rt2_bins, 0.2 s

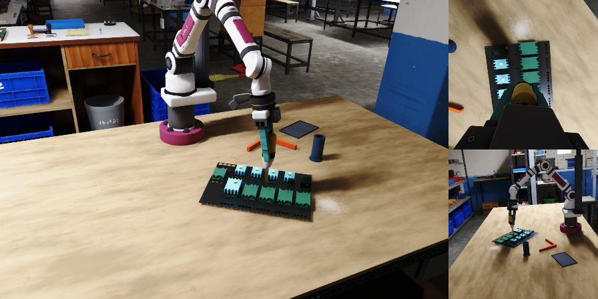R 457 112 133, 15 14 -98, 68 -74 0, 37. Camera 1222 -380 621, -80 37 -47, 41 91 2

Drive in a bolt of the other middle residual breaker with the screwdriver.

0 128 128 126 128 128 128 252
